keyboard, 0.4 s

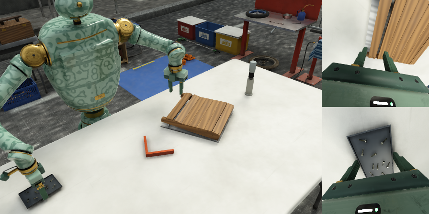R -553 872 710, 1 100 1, -69 0 72, 96. L 35 715 1174, -1 100 1, 89 1 -46, 46. Base. Camera 893, -3 57 82, 100 6 0

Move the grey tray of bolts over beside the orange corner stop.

R> d37 r19 w32 x10
